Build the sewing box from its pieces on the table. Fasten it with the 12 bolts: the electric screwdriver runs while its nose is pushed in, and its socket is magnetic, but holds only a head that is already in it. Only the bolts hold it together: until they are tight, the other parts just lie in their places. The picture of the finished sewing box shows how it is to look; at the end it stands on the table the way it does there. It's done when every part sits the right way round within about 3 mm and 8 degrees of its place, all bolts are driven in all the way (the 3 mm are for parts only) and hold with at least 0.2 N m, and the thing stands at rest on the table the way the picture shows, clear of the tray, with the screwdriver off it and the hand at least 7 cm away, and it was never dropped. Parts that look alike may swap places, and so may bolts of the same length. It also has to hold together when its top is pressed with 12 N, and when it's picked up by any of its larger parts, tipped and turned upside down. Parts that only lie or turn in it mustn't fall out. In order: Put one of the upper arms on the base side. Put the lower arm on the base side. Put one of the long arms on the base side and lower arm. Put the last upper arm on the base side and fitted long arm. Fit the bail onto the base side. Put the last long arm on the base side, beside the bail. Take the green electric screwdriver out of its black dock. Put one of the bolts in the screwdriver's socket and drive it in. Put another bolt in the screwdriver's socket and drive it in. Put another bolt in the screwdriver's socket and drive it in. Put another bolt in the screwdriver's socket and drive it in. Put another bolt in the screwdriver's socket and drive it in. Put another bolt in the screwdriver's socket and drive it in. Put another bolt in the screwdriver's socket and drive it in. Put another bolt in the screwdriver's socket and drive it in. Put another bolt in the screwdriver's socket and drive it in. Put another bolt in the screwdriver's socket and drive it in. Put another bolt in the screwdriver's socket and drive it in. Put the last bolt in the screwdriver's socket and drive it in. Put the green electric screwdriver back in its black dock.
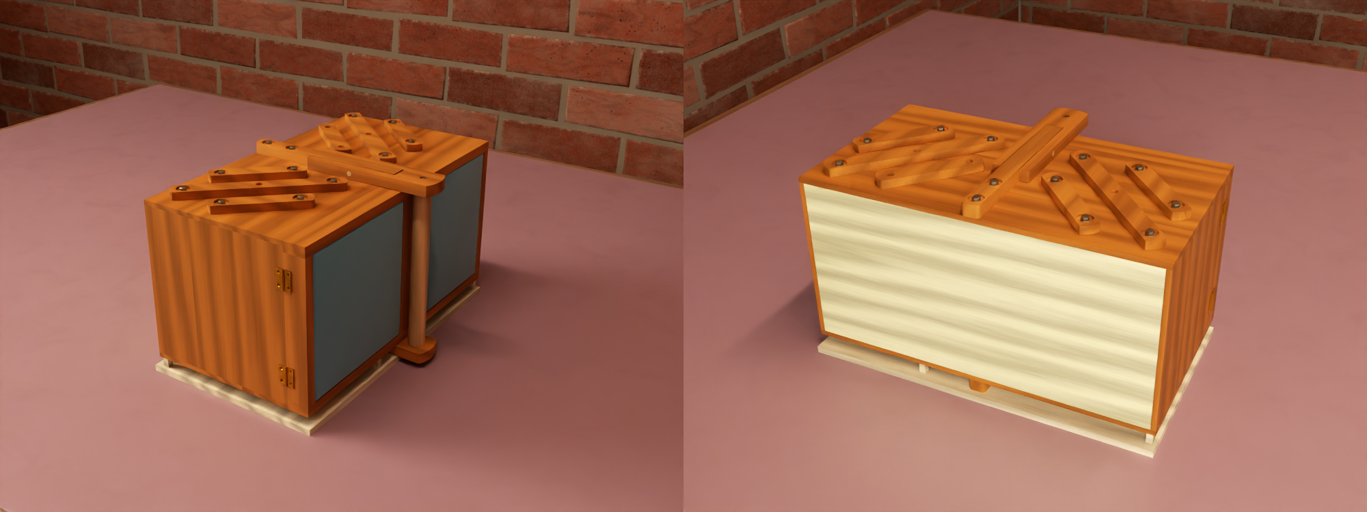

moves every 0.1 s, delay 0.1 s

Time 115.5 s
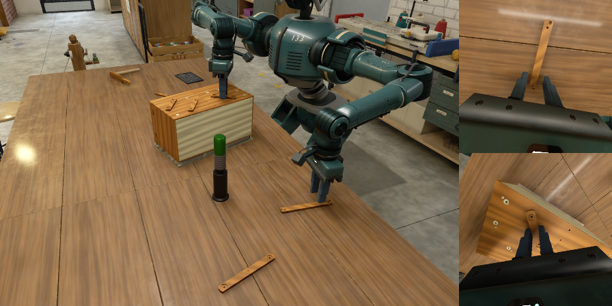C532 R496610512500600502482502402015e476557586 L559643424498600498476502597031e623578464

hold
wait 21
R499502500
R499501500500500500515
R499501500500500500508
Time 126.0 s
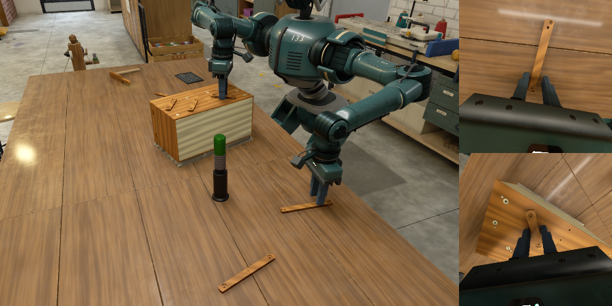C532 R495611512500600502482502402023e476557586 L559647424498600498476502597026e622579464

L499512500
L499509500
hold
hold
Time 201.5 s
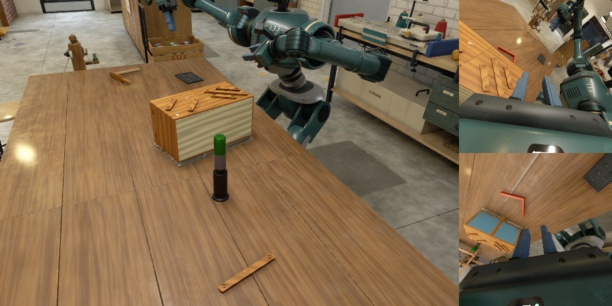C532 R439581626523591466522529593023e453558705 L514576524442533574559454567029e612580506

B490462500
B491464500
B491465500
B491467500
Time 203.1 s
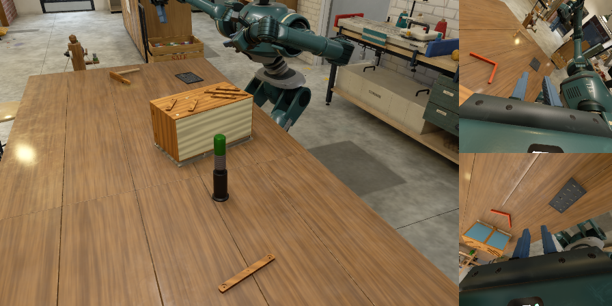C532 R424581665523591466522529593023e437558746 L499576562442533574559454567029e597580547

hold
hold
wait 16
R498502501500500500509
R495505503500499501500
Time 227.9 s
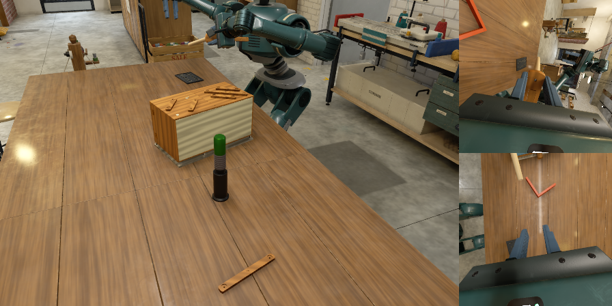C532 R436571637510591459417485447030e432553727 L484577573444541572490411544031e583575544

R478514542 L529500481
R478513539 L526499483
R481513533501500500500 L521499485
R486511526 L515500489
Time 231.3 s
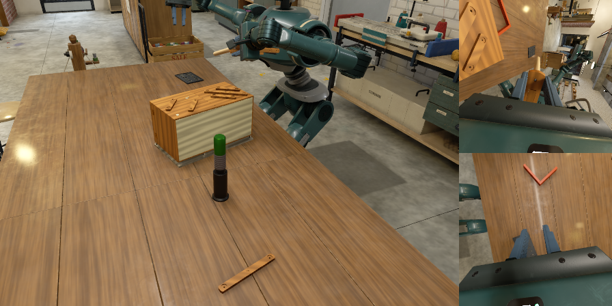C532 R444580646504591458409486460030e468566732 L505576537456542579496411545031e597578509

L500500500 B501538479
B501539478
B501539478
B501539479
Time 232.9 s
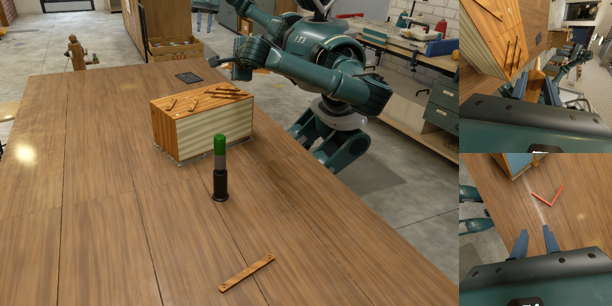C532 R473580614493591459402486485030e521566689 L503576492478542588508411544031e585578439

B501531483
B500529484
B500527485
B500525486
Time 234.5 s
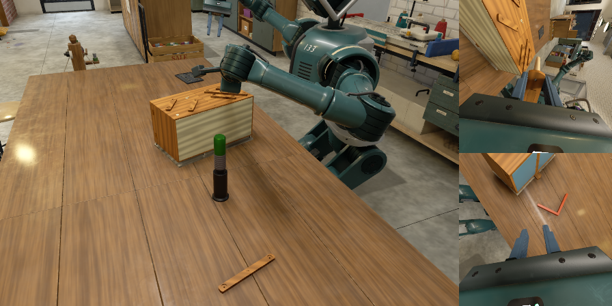C532 R483580598488591460401486496030e538566668 L499577474488541590513411543031e574578412

hold
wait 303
L499500501
L497500505
L494500511499500500500
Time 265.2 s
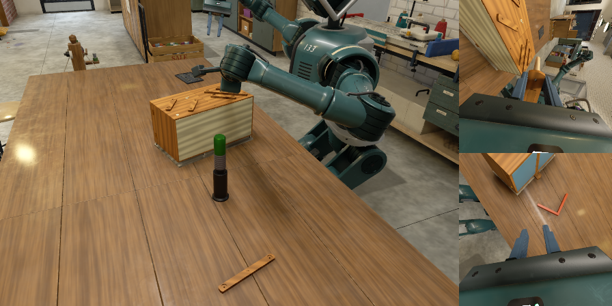C532 R483580598488591460401486496030e538566668 L499576474488541590513411543031e574578412

L489499521498501501500
L483498530497501501500
L478498537495501501500
L476498542495501502500
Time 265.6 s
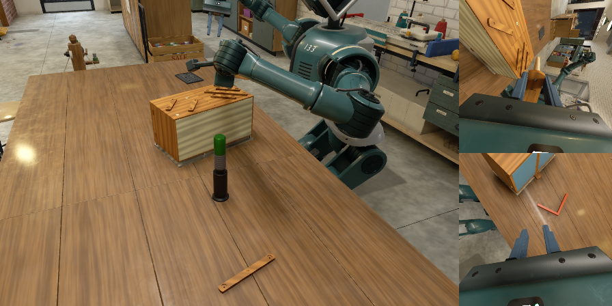C532 R483580598488591460401486496030e538566668 L493576484489545589514413546031e563575415

L475497545494501503500
L476498545494501503500e464483521
L476500545495501502500
L476501543494501503500
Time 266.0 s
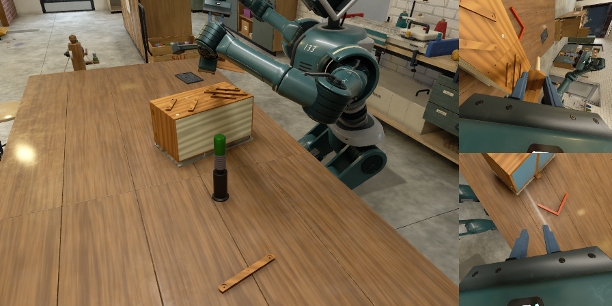C532 R483580598488591460401486496030e538566668 L483575501489552585518417553031e551571422

L476501537490501506500
L478501530486501510500
L482503523483501513500
L485504518481502514500
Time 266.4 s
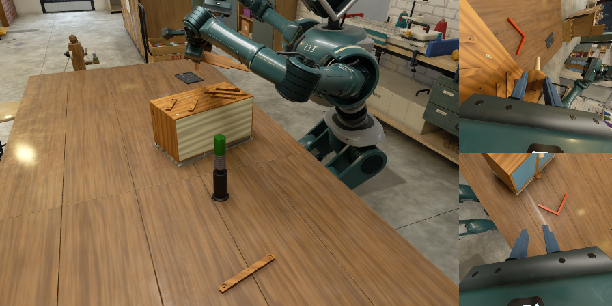C532 R483580598488591460401486496030e538566668 L473576518486563577526428564031e537563434

L487505514480503513500
L487505514479503512500
L486505515478504512500
L485506516478505511500e490476535
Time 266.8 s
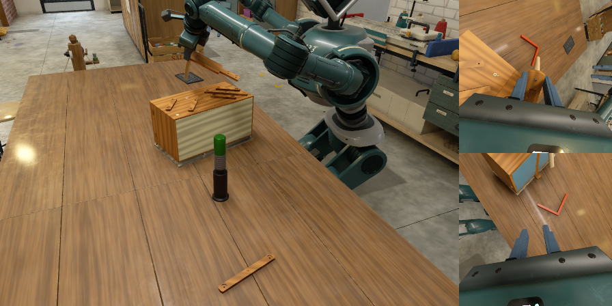C532 R483580598488591460401486496030e538566668 L466577525475579556541456580031e532554445

L484510519479506508500
L485514520480508505500
L490518516481511501500
L495519510482514497500
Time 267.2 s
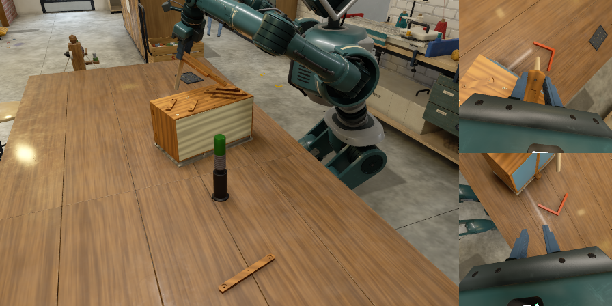C532 R483580598488591460401486496030e538566668 L459582534469591529555492583031e524546467

L498520504483516494500
L499520501484517493500
L500522501485516493500
L500523501486514492500
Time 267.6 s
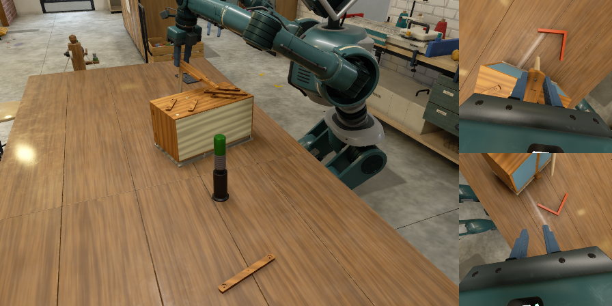C532 R483580598488591460401486496030e538566668 L458589536481597513571505570031e520548478

L500522501488508493500
L500520499490503493500
L501520497490500493500
L502518497490500493500
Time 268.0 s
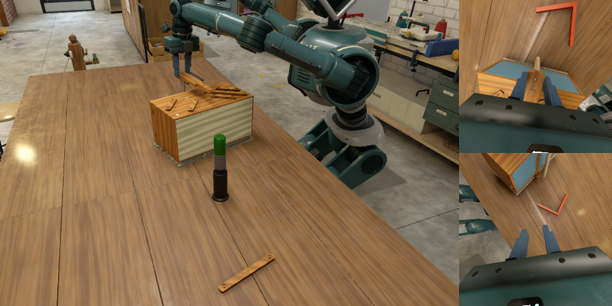C532 R483580598488591460401486496030e538566668 L458599536493600496581508558031e517553490

L502515497492500494500
L502511498495500496500
hold
hold
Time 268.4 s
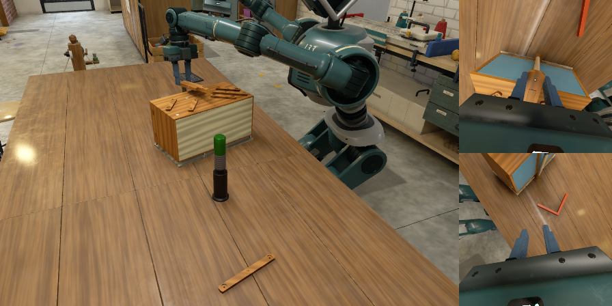C532 R483580598488591460401486496030e538566668 L458606535502599485582507557031e516558498

hold
hold
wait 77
L501502499
L502503499
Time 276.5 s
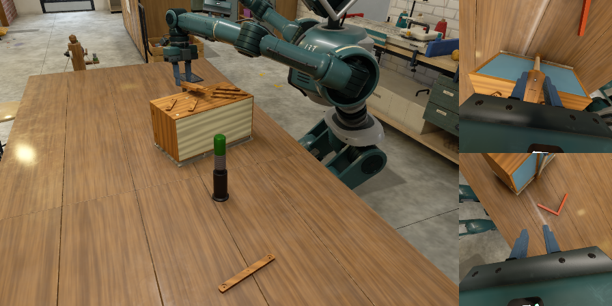C532 R483580598488591460401486496030e538566668 L458606535502599484582507557031e515558497

L501504499
L501504500
L501504500
L500500500
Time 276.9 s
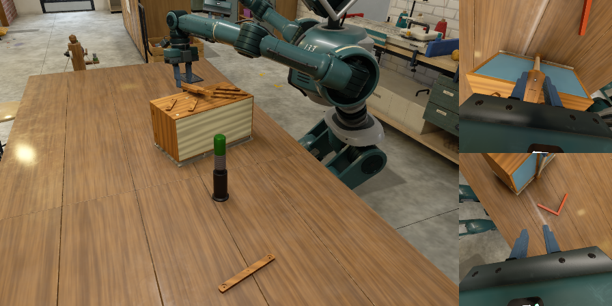C532 R483580598488591460401486496030e538566668 L459607535502599484582507557031e515558496

hold
hold
hold
hold
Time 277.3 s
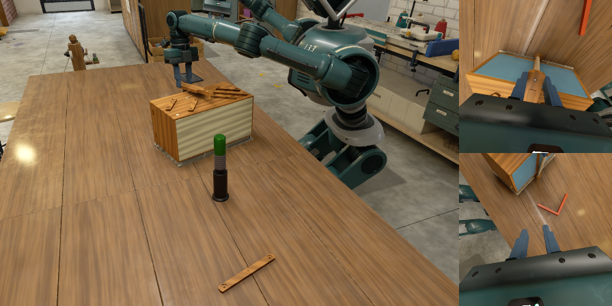C532 R483580598488591460401486496030e538566668 L459607535502599484582507557031e515559496

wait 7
L500501501
hold
L499502501
hold
L499502501
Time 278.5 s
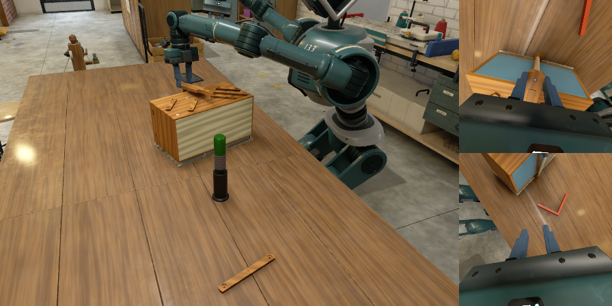C532 R483580598488591460401486496030e538566668 L459607535502599484582507557031e515559497

L499501502
hold
L498501501
hold
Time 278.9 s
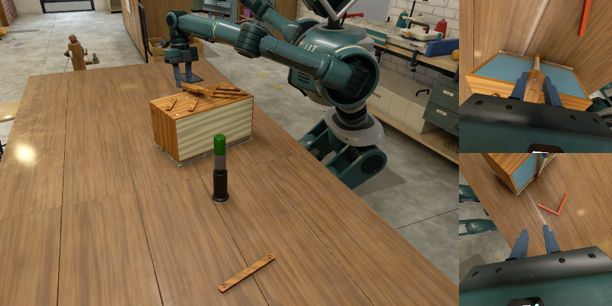C532 R483580598488591460401486496030e538566668 L459607536503599484582507557031e515559498

L499501501
hold
hold
hold
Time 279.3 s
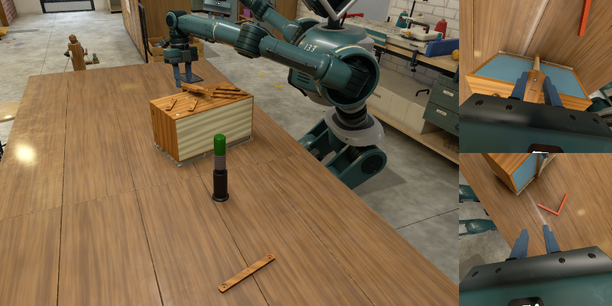C532 R483580598488591460401486496030e538566668 L459607536503599484582507557031e515559499

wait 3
Le497506497
L499501500
hold
hold
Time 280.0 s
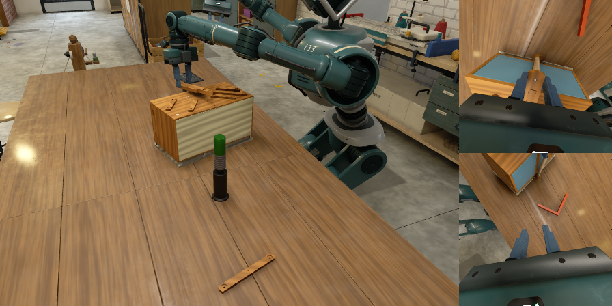C532 R483580598488591460401486496030e538566668 L458608536503599484582507557031e515561498

L499500500
L499501500
hold
L498502501
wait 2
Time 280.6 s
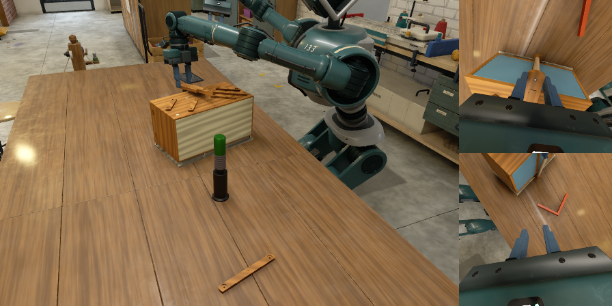C532 R483580598488591460401486496030e538566668 L458608536503599484582506557031e515561498

hold
L498501501
hold
hold
hold
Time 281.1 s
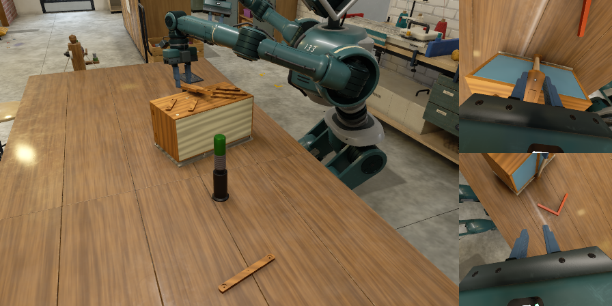C532 R483580598488591460401486496030e538566668 L458608536504599484582506557031e515562499

hold
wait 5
Le498504497
hold
hold
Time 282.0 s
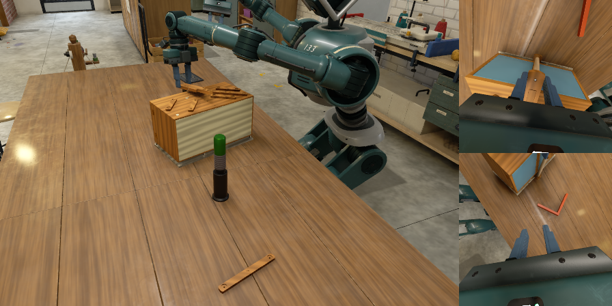C532 R483580598488591460401486496030e538566668 L458608536503599484582507557031e514562499

hold
L499501500501500502500
L500501499
L501501497502500503500
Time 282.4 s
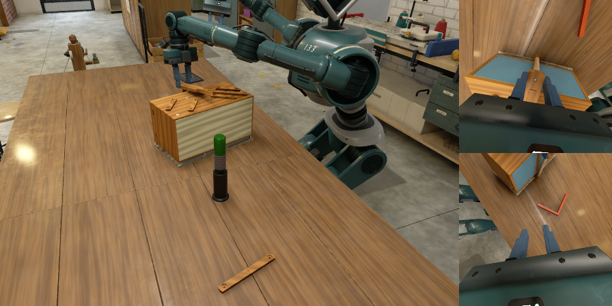C532 R483580598488591460401486496030e538566668 L458608536503599485581507558031e514562498

L501500496503500503500
L502500495503500503500
L502501495503500504500
L503501494503500504500
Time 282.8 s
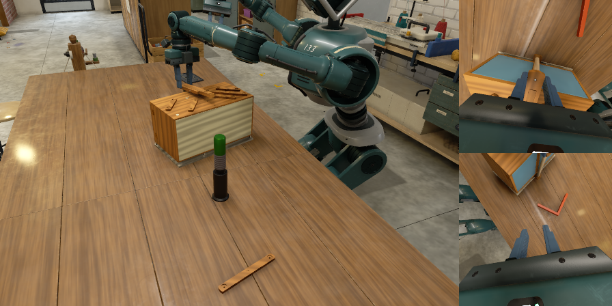C532 R483580598488591460401486496030e538566668 L460608535500599489581507558031e514561492

L503501494503500503500
L503501494503500503500
L503501494503500503500
L502501495502500502500
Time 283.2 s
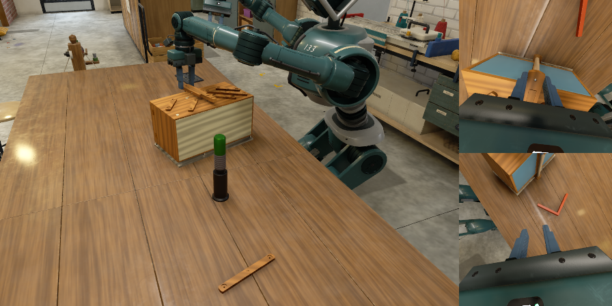C532 R483580598488591460401486496030e538566668 L461607532495600495581507558031e515560481

L502501496501500502500
L502501497
L501501497500500501500
L500501497500500501500
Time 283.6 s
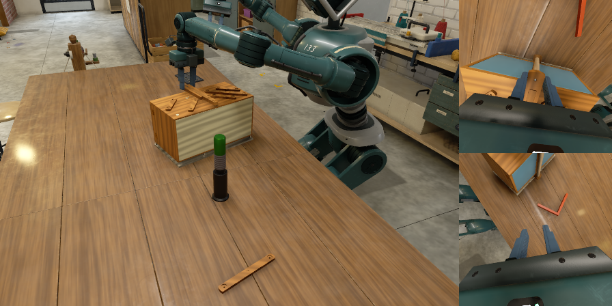C532 R483580598488591460401486496030e538566668 L462608531493600497581507559031e515560478

L500501498
hold
hold
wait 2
Le497510500
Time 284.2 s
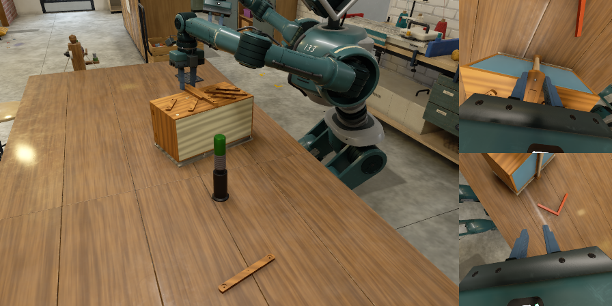C532 R483580598488591460401486496030e538566668 L462608531493600498581507559031e515560476

hold
hold
hold
hold
hold
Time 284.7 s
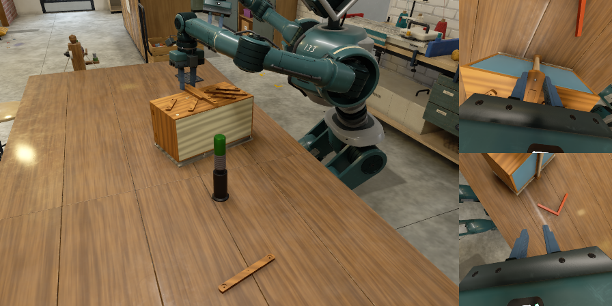C532 R483580598488591460401486496030e538566668 L462608531493600498581507559031e515562476

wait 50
L499501499499500500514
L499501499499500500507
L500501500
hold
hold
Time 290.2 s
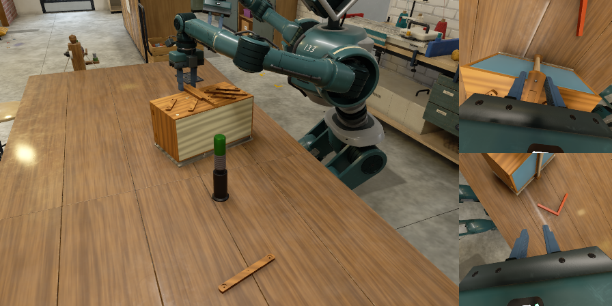C532 R483580598488591460401486496030e538566668 L462608530493600498581507559038e515562476

hold
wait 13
L500499500
L500495500
L500488499
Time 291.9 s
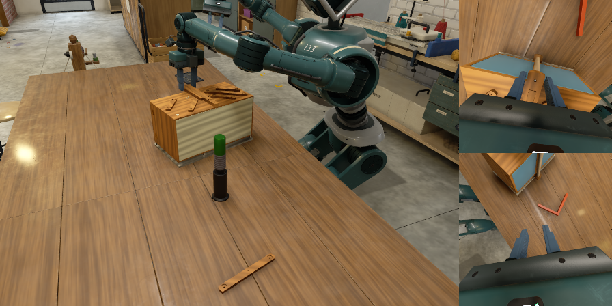C532 R483580598488591460401486496030e538566668 L462607530493600497581507559038e515562476

L501478497
L502471493500500500493
L506474481500498500500
L510481467500496500500
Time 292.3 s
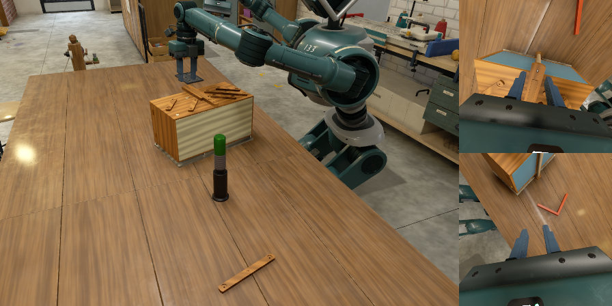C532 R483580598488591460401486496030e538566668 L463598528493600497581507559038e516558476

L512487457500494500500
L514489452501492500500
L514490451501491500500
L513491451500490500500
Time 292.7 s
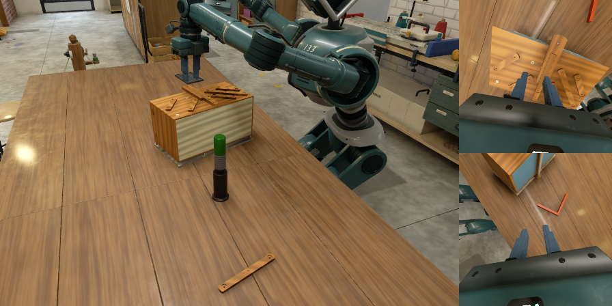C532 R483580598488591460401486496030e538566668 L469591506492600498573507568031e524556456

L513493452500489499500
L513495451500488499500
L513496451501487499500
L514497451501487499500e526501469
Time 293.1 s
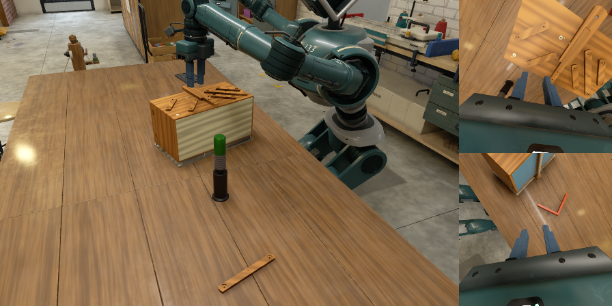C532 R483580598488591460401486496030e538566668 L475589487493600497561507579031e531556444

L515497452500487500500e529497472
L515497452500486500500e530496475
L514498451501485500500
L514498450501485499500
